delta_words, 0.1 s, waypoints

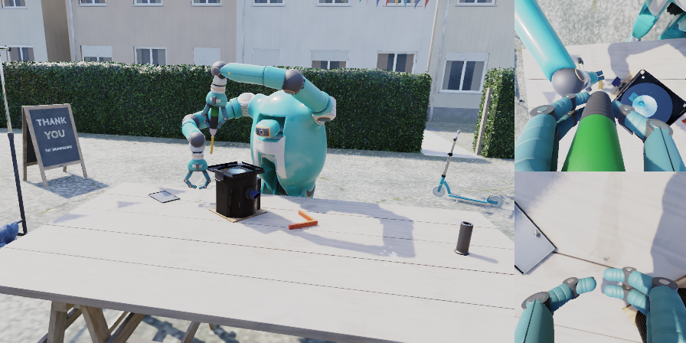R -265 524 1605, 0 100 0, 99 0 16, 9, tips 0 -14 129, 12 12 131, -12 12 131. L -182 213 1561, -13 97 20, 96 18 -22, 26, tips 0 22 144, 12 -22 146, -12 -21 146. Base. Camera 587, 1 26 97, 100 -3 0

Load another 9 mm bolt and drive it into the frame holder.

R right 14 down 10 away 10 ccw 42 close 1t500501500i500498500m500499500 L up 1 tipnear 1 close 14t500480491i500518494m500515494 B500500500
